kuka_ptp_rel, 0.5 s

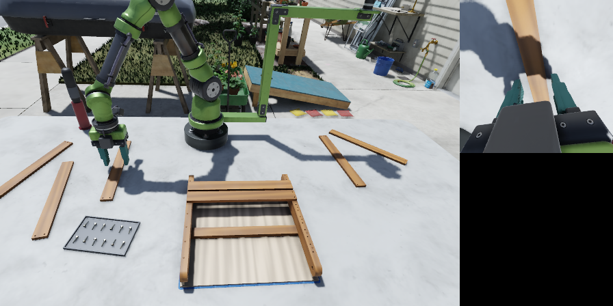R joints 54 23 -5 124 -7 39 -75, 179 -288 30, 0 0 -100, 6 -100 0, 50. Camera 838 10 551, -80 8 -60, 7 100 5

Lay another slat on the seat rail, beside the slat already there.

PTP_REL {A1 -0.02, A2 2.33, A3 0.32, A4 -0.05, A5 1.07, A6 -2.68, A7 0.75}
GRIP(51.9)
